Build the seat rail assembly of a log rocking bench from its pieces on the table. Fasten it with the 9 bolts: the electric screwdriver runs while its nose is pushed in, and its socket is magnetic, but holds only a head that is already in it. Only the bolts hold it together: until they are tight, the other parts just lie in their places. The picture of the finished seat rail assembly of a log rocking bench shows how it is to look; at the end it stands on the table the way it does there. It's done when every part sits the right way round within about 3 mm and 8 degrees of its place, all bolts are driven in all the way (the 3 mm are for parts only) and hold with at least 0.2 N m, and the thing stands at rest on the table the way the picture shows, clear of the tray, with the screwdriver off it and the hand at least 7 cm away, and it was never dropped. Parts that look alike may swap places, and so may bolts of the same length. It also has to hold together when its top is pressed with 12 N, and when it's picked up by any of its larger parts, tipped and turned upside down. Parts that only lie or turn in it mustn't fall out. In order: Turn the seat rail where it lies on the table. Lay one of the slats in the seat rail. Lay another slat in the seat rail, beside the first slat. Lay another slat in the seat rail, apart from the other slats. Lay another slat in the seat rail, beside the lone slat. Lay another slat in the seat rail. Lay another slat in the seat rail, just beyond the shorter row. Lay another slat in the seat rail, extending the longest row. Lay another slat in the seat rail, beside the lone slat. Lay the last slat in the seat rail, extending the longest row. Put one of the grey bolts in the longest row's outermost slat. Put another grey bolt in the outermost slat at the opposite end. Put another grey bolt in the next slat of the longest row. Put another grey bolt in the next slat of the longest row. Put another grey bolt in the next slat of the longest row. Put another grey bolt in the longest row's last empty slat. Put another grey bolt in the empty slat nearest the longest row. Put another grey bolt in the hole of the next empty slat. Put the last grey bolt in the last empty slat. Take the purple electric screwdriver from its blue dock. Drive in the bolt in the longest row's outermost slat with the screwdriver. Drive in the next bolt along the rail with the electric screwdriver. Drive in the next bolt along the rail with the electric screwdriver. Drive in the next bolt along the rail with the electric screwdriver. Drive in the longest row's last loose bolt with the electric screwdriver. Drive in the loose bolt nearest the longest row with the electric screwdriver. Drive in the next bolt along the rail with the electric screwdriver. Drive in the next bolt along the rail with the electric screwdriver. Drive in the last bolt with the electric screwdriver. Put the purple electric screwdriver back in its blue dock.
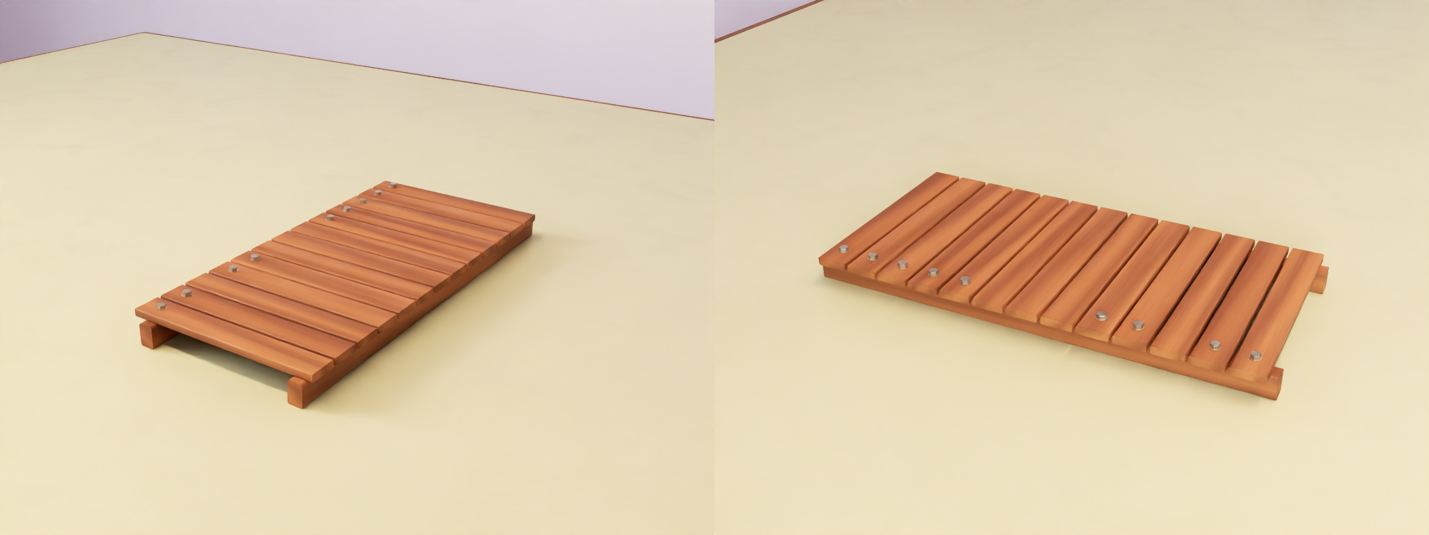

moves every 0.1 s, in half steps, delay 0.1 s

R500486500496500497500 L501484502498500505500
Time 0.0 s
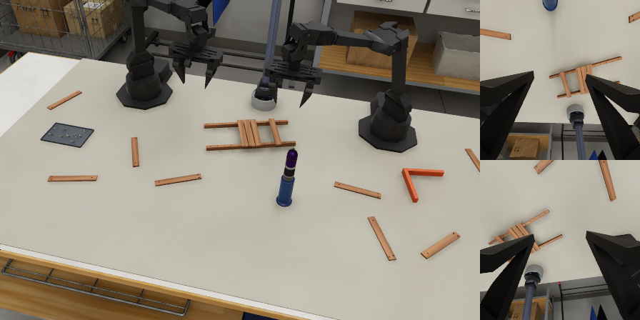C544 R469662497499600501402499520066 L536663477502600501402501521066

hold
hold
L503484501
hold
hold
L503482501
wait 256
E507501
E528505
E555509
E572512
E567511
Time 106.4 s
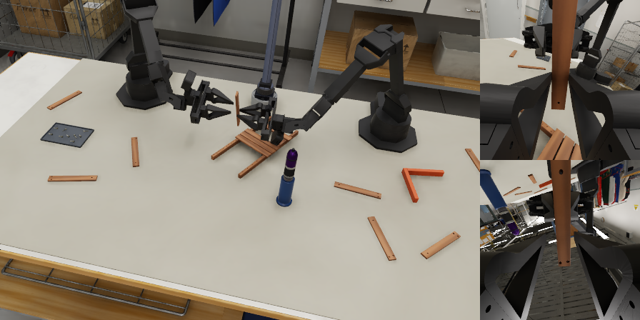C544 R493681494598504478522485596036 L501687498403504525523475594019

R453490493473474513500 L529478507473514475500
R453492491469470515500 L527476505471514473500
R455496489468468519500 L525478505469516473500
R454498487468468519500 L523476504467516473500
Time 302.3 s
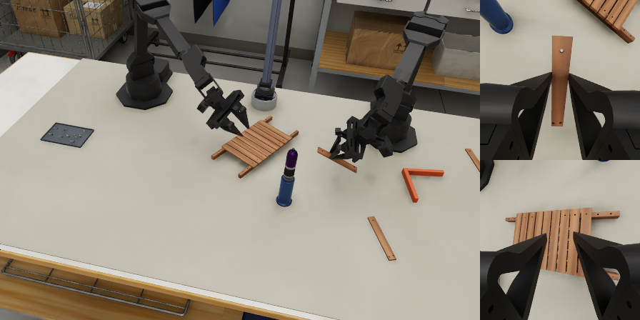C544 R507698489565574483449527418034 L570699465457588522520486597019

R504442504491508453500 L433436535520486542500
R504444504493506452500 L433440535521486544500
R507450505495506454500 L433442537521486544500
R509460505497504454500 L435444535521486544500
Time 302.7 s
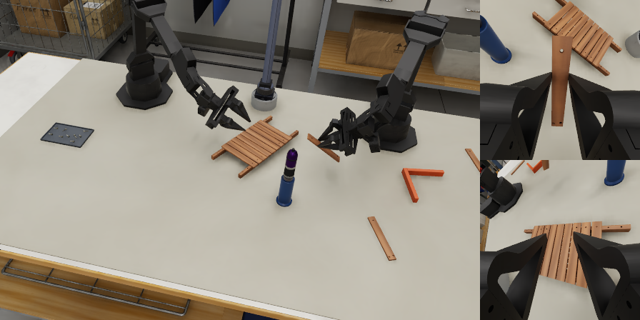C544 R508694490580556480455533417034 L560692470437573528517477596019

R509464507497504452500 L437450533520486542500
R511462505495504450500 L439456532522486542500
R511464505495504450500 L439460534524486542500
R510464503495504450500 L437464533524484542500
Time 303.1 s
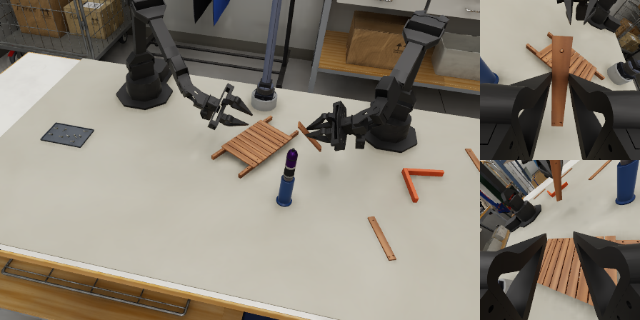C544 R510690492592532478466541415034 L550685476419550531516468593019

R514462501493504452500 L437466533526484540500
R519462494491504455500 L437466533526484540500
R529464491492504463500 L439468532526486541500
R537470492495502472500 L439470530526486541500
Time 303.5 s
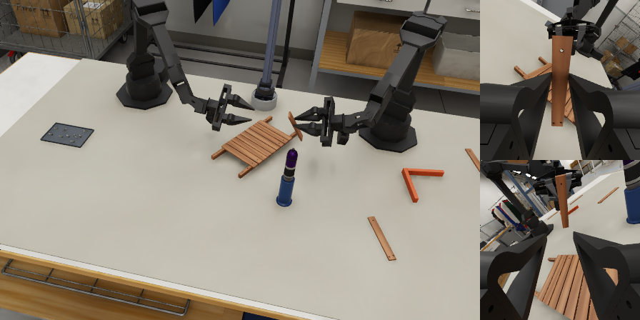C544 R512686492596511476474543414034 L541681481410530530517460590019

R542474494496500480500 L439472529524486540500
R537476492497500488500 L438472527524486536500
R527480493 L440476522519486530500
R517482494 L444478518512488523500
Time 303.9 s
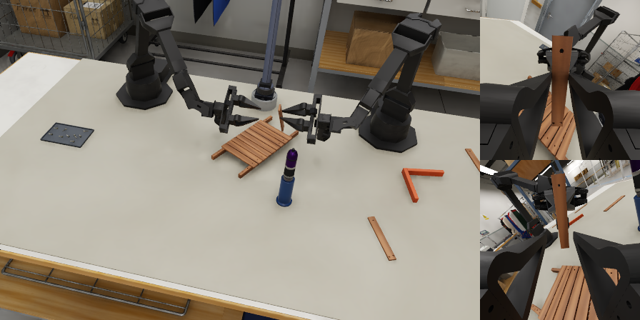C544 R517684491597502476477545414034 L530677486403506525520452586019

L453480513508492515500
L462482506
L472482499
hold
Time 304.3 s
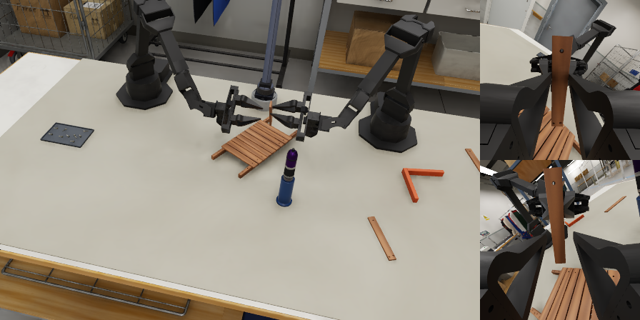C544 R518684491597502475477545414034 L524676488403500522519450584019

hold
hold
L494484497
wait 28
R508484495
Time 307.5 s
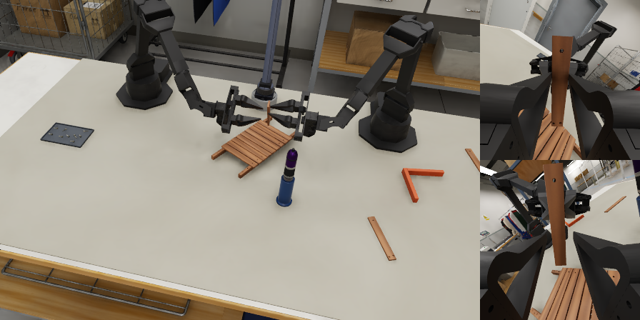C544 R518684491597502475477545414034 L523676488402500522519450584019

R510484495
R517486494
R523486494498502496500
R530486495
R530486497
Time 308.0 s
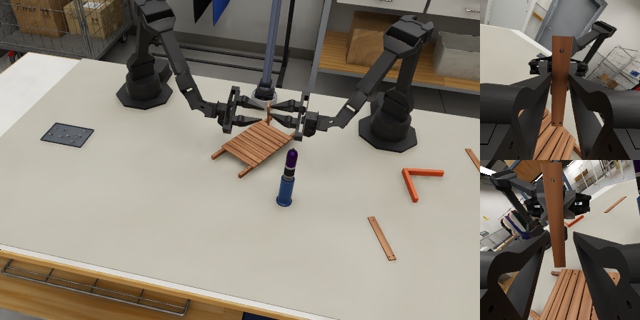C544 R520684490597502475477545414034 L523676488402500522519450584019

R528486499
R522486498498502496466
hold
R510484497
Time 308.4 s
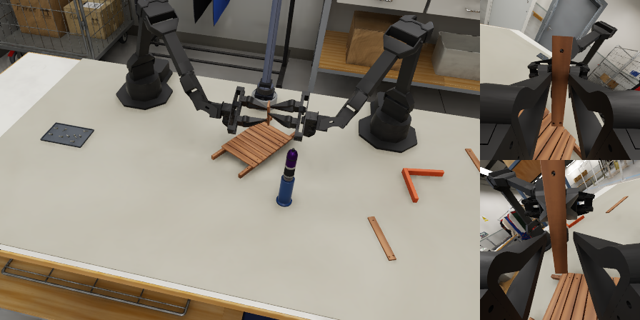C544 R523685491597502474476546414028 L523676488402500522519450584019

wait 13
R506484497
L496482500
L502478502497500506500
L506474501497500506516
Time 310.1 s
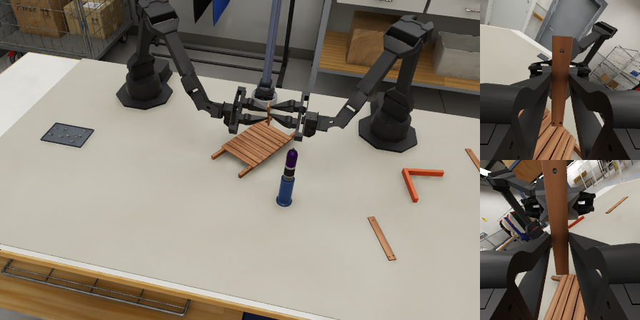C544 R524685491597501474476546414020 L523676488402500522519450584019

hold
L506474501
hold
R504480498 L508474499
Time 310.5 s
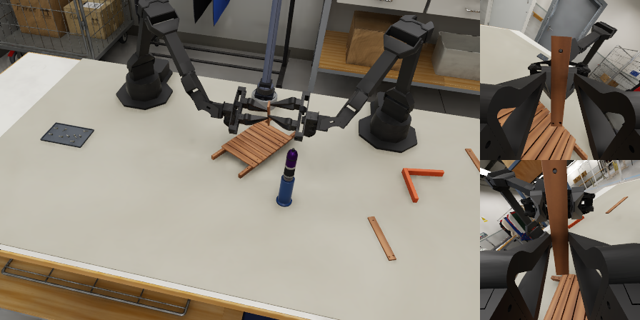C544 R524685491597501474476546414020 L523676488402500522519450584035

R500472502496498496500 L516476496496502504500
R498470504497494494500 L527474489492504505500
R498476504499488494500 L538472478486508503500
R500480504503480494500 L545476465480514500500
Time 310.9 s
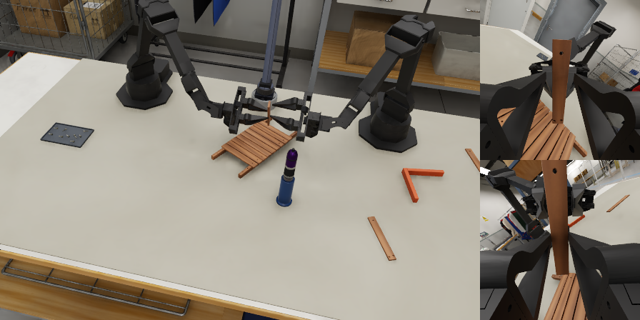C544 R524685492597502477479547414020 L526676487403500524521451585035

R503484506506472495500 L548486455473520493500
R507490509508464499500 L549492447469524489500
R510490515508460503500 L555496446464526486500
R512492517509456507500 L561500445462528484500
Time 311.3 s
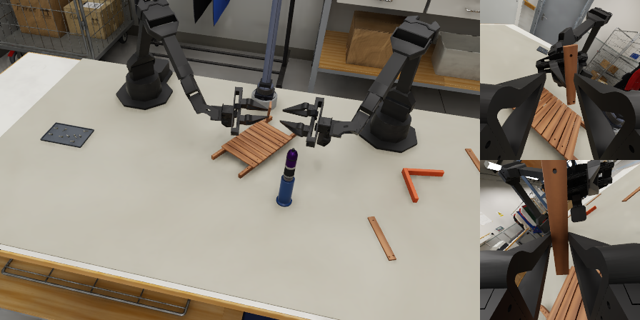C544 R524685494600503494493553416020 L535677479407511534528461588035

R512494519509456511500 L562502443462530482500
R512496519509458513500 L562502441462530482500
R512496519508458515500 L562504439462530482500
R512498521506460519500 L560506437460530482500
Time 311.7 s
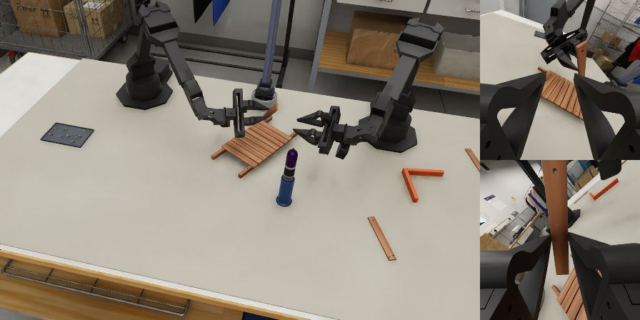C544 R526687497598511518508561421020 L545679471415529545539475589035

R512498523506460523500 L560506435460530482500
R514498523505464526500 L558506436462530482500
R515498525503464528500 L558508436462530482500
R517500528501466530500 L558510436462530482500
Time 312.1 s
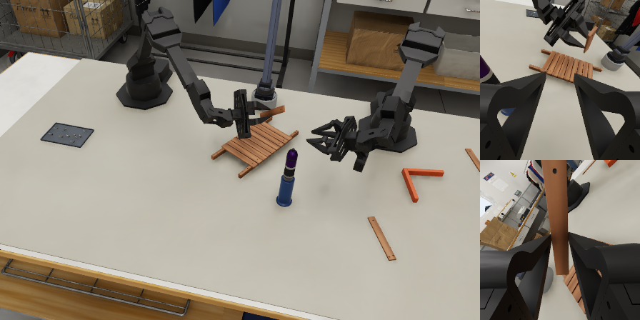C544 R528689501589523538513567427020 L554681461428547550551488585035

R517502530499468532500 L558514436462530482500
R515502529498472534500 L558516436462530482500
R515502529496476537500 L558516436462530482500
R515502527494478539500 L558516438464528482500
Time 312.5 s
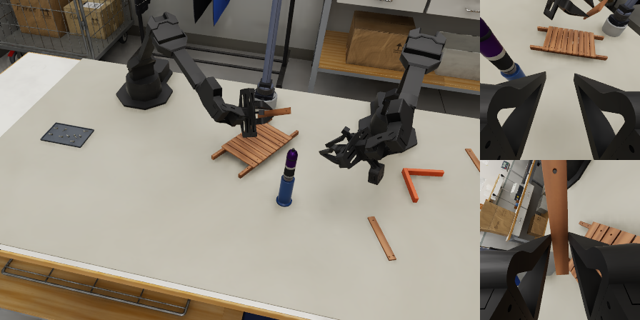C544 R530691505576540552509572431020 L564686452442564551564498576035

R515502527490482541500 L560518439464528482500
R517502526488486541500 L560520437464528482500
R517502528486488540500 L560522435462528482500
R519504528484492540500 L559524432462528482500
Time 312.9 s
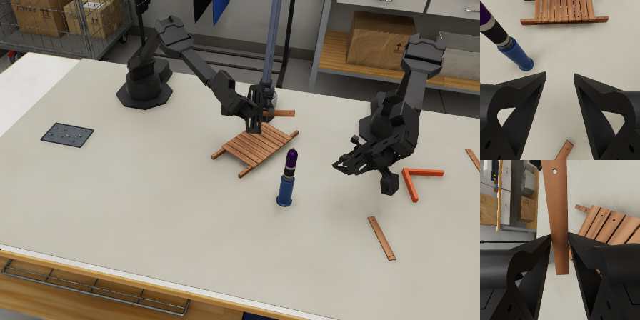C544 R531694509559559555496571429020 L573691443458579545576504565035

R517506526480496538500 L557524432462528482500
R517508526478500538500 L557526432462526482500
R517508524476502537500 L555526430460526482500
R518502522473506533500 L555530430460526482500
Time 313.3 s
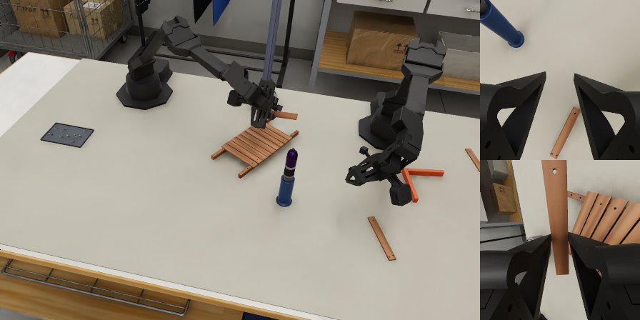C544 R534698514543576549480561423020 L582697433473590535586506550035

R518488522469510529500 L557536434462528482500
R516480522466512526500 L560540437464528482500
R514482523464516522500 L564540437464528480500
R514480523462518518500 L564542441466526481500
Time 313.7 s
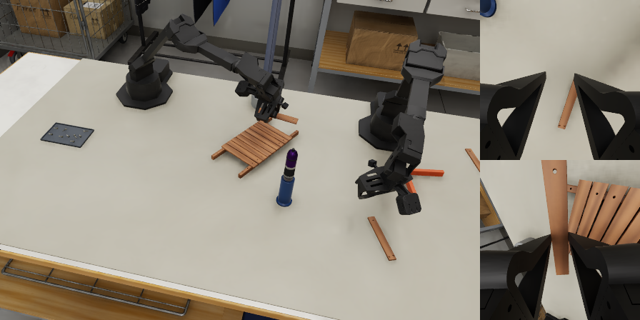C544 R535703518528589535463544418020 L592704423487597519594506534035

R514478523461520516500 L558544444468524481500
R514482523461520514500 L551546450472522485500
R514482523461522512500 L538542462477518488500
R514482519463522508500 L525538473483514492500
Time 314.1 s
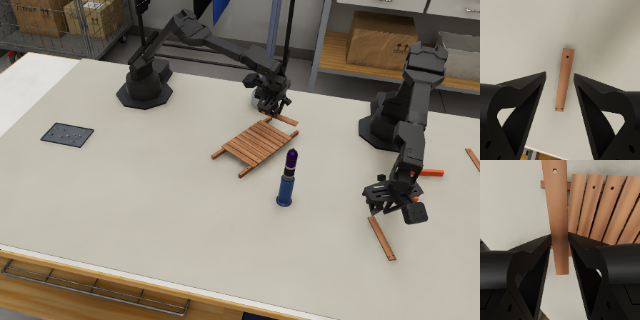C544 R537706522518597515448522417020 L600712416498600505598501520035

R514484515464520502500 L514528484
R513494509470516499500 L507520491
R509510505476512499500 L506510495
R506518503484508500500
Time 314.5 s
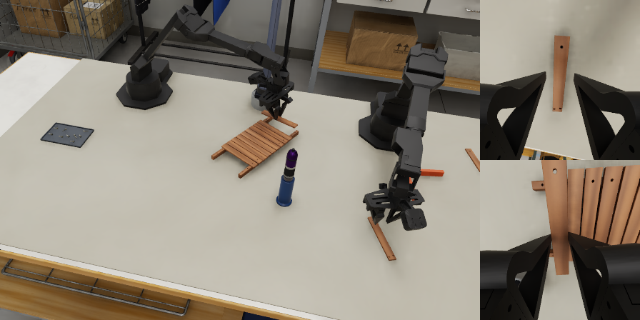C544 R538711525513599498439506421020 L601716414500600501599500517035

R504514502
R504508500
hold
R504498500
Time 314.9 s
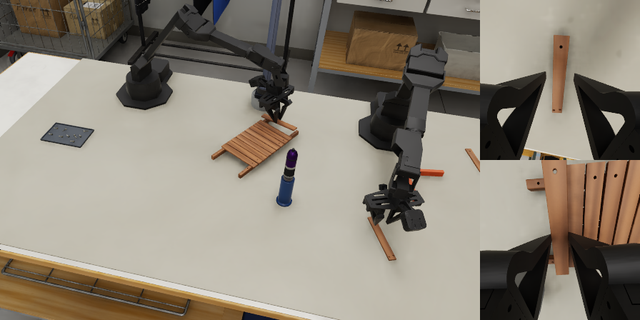C544 R538715525513599494437503422020 L602716414500600501599500517035

hold
hold
hold
hold
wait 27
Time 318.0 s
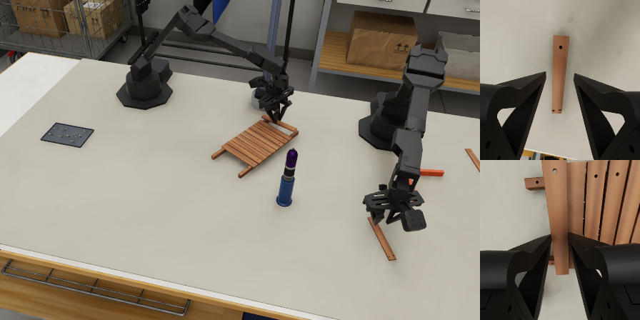C544 R538715525513599494437503422020 L602717414500600502599500517035

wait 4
R506490499 L500494496
R510488499498502496500 L500498498
R514490499 L500506498
R514494499 L498516500
R514498499 L498522500
R510502501498500498500 L496526500498500498500
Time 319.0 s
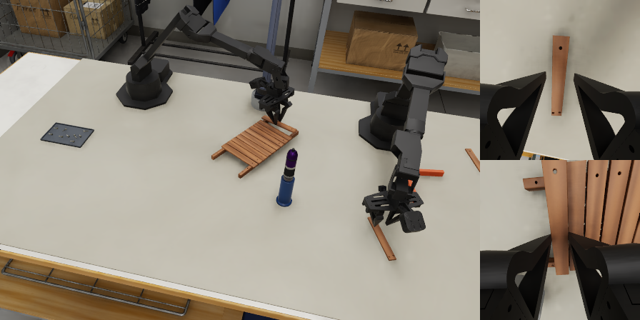C544 R538716525512599494437503423020 L602719414500600501599500517035

R508502499 L494524501
R506500499 L494520499
R506494499
L498504498
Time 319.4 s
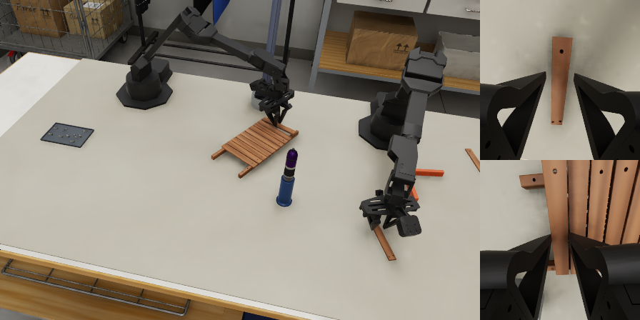C544 R538718525511599493436502423020 L601723414501600501599499517035

R504492500500500498500
hold
L498496498498500500464
hold
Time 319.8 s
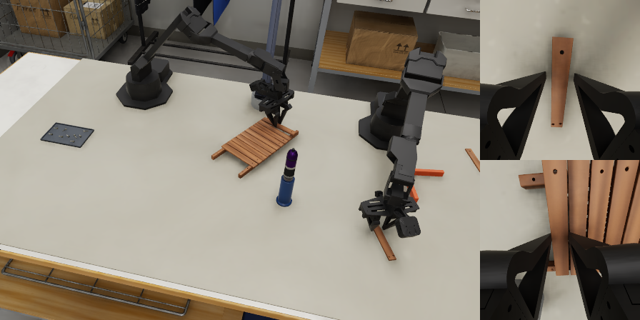C544 R538718525511599493437502423020 L601724415501600501599499517031

hold
hold
hold
hold
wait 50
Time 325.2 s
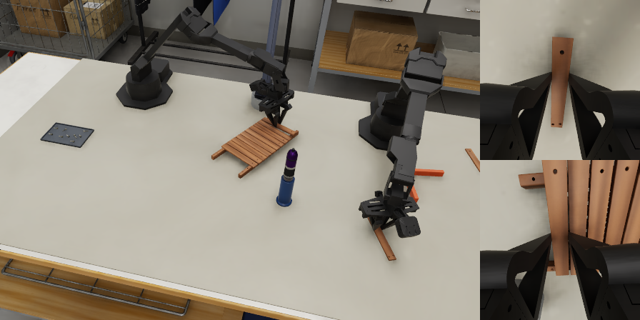C544 R538719525511599494436502423020 L601724415501600501599499517019

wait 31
R506484499500500496500
R508478499498500496514
R508476499497500494505
hold
hold
R508474497497500494509 L498494496
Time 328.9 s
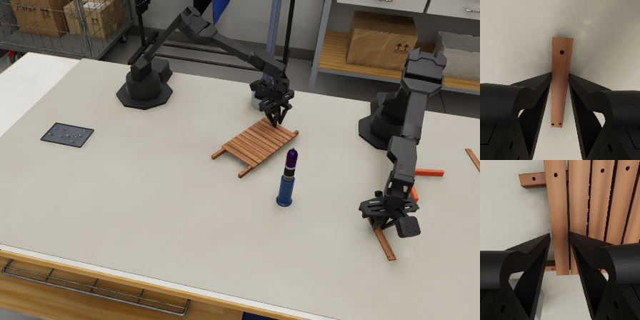C544 R538718525511599494437502423025 L601724415501600501599499517019

R510458497497500492500 L497478494494500503500
R514438495497500490500 L495456490492500503500
R511422491501496490500 L493438491492498505500
R511414487503492488500 L487422495
